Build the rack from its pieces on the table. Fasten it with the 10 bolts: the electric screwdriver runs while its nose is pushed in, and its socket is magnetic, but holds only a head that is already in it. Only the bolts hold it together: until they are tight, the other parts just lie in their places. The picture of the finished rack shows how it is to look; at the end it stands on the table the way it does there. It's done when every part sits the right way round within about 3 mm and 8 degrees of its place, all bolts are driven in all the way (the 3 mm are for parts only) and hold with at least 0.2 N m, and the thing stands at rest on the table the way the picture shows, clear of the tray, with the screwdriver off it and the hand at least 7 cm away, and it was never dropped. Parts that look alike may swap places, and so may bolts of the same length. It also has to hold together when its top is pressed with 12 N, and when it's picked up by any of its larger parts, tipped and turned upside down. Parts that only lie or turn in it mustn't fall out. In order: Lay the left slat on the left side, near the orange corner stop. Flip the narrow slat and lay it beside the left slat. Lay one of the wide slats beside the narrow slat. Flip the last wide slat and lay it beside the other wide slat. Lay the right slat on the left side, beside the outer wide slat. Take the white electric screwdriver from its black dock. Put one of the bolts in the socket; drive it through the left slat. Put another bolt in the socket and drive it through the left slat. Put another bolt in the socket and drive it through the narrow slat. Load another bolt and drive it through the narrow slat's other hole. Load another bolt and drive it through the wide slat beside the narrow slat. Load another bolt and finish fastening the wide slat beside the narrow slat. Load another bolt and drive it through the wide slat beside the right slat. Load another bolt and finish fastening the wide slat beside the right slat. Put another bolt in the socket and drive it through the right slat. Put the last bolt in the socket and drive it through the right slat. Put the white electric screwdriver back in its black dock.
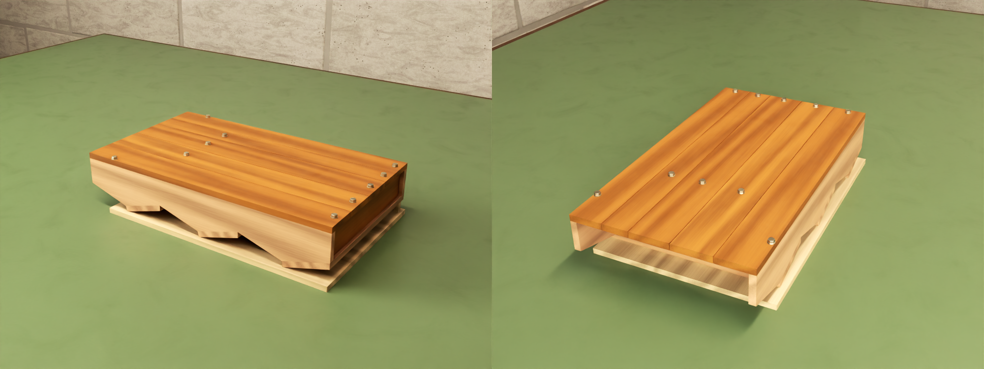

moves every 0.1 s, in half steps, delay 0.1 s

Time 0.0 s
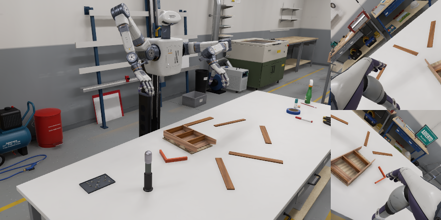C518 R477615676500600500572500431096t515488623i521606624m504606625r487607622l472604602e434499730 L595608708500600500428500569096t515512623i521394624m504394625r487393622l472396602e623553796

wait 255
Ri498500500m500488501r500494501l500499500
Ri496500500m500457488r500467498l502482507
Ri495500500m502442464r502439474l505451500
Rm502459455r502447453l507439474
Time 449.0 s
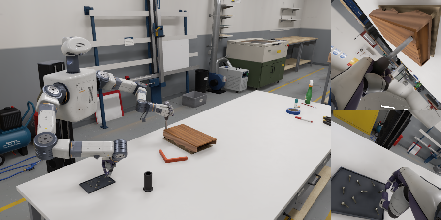C518 R431693564490600500452495588001t518535606i518559608m506544574r490540566l479539559e373638534 L522653698575507566436481575000t535436603i520462568m506464568r491470567l479471565e461634764

Ll499488482
L500510500
hold
Lm499494489
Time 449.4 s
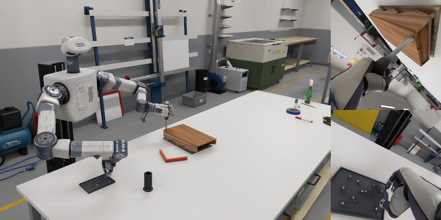C518 R431693564490600500452495588001t518535606i518559608m506544574r490540566l479539559e373638534 L522653698575507566436481575000t535436603i520462568m506464568r491470567l479471565e461634764

L500510500
hold
hold
hold
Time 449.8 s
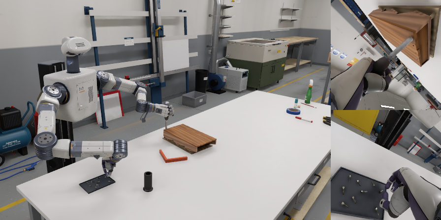C518 R431693564490600500452495588001t518535606i518559608m506544574r490540566l479539559e373638534 L522653698575507566436481575000t535436603i520462568m505464568r491470567l479471565e461634764

Li500493490
Lm500494489
L499510498
Lr499489487
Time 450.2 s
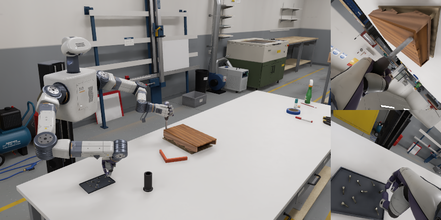C518 R431693564490600500452495588001t518535606i518559608m506544574r490540566l479539559e373638534 L522653698575507566436481575000t535436603i520462568m505464568r491470567l479471565e461634764

hold
hold
Lm501494489
hold
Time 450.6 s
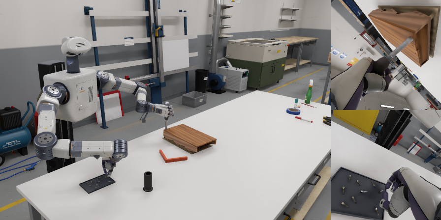C518 R431693564490600500452495588001t518535606i518559608m506544574r490540566l479539559e373638534 L522653698574507566436481574000t535436603i520462568m505464568r491470567l479471565e461634764

hold
Li501494489
hold
hold
Lr498489486l498488482
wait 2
Lm500494489l499488482
L498506501502498499500
L497502503500492500500r499489486
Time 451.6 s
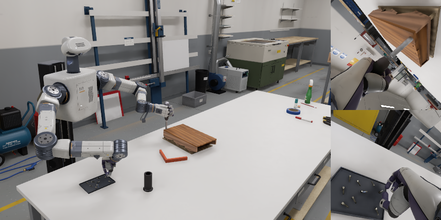C518 R431693564490600500452495588001t518535606i518559608m506544574r490540566l479539559e373638534 L522653698575507566436481574000t535436603i520462568m506464568r491470567l479471565e461634764

L495498506500490500500
L497494505
L497492503i501493490
L498490501
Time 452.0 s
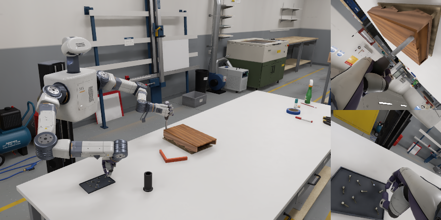C518 R431693564490599500452495588001t518535606i518559608m506544574r490540566l479539559e373638534 L521652698572508569433481572000t535436603i520462568m506464568r491470567l479471565e462635763

L498488501
L498488501
L498494501499500502500
Lm499494489
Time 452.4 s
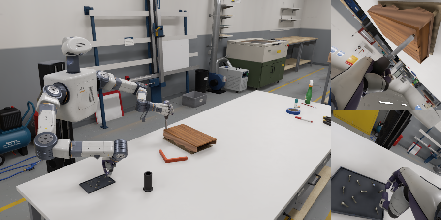C518 R431693564490600500452495588001t518535606i518559608m506544574r490540566l479539559e373638534 L521651699572506570432481571000t535436603i520462568m506464568r491470567l479471565e462634763

hold
Li500493490
hold
hold
hold
hold
Lm500494488
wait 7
Lm501494488
hold
hold
hold
hold
hold
Lm500494489
Li501493490r498490485
hold
hold
hold
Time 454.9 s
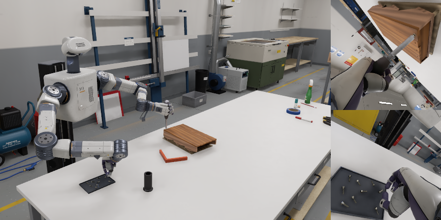C518 R431693564490599500452495588001t518535606i518559608m506544574r490540566l479539559e373638534 L521651699571507570432481571000t535436603i520462568m505464568r491470567l479471565e462634763

Lm499494488
hold
Lr499489486
hold
hold
Li501493491
hold
hold
hold
Lm500494489
Li500493490
hold
hold
hold
hold
hold
Lr498489487
Lm501494488
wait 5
Lm500494488l498488483
hold
hold
hold
hold
Li501494490
Lm499494488l498488482
hold
Lr499489486
hold
hold
hold
Lm500494488l499488482
hold
hold
Ll498489481
hold
hold
hold
Lm501494488
Ll499488481
hold
hold
hold
